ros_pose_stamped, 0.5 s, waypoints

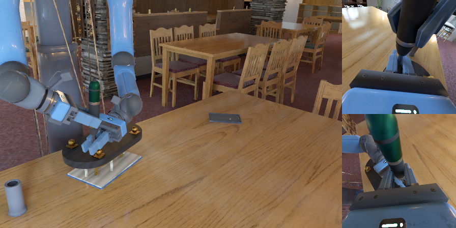R 528 -104 221, 9 84 -54, 99 -14 -6, 30. L 531 -124 139, 43 -86 -29, -88 -47 9, 15. Base. Camera 1292 -403 573, -74 55 -38, 58 81 3
right_pose: {position: {x: 0.5275, y: -0.1042, z: 0.2210}, orientation: {x: -0.673, y: -0.564, z: -0.344, w: 0.333}}
right_gripper: {position: 0.0298}
left_pose: {position: {x: 0.5308, y: -0.1237, z: 0.1390}, orientation: {x: 0.702, y: -0.388, z: 0.494, w: 0.336}}
left_gripper: {position: 0.0147}
base: {forward: 0.0000, left: 0.0000, turn_left: 0.000}

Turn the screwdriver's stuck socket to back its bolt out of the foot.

right_pose: {position: {x: 0.5305, y: -0.1067, z: 0.2237}, orientation: {x: -0.673, y: -0.563, z: -0.343, w: 0.337}}
right_gripper: {position: 0.0203}
left_pose: {position: {x: 0.5254, y: -0.1247, z: 0.1382}, orientation: {x: 0.631, y: -0.492, z: 0.435, w: 0.412}}
left_gripper: {position: 0.0190}
base: {forward: 0.0002, left: 0.0001, turn_left: 0.000}
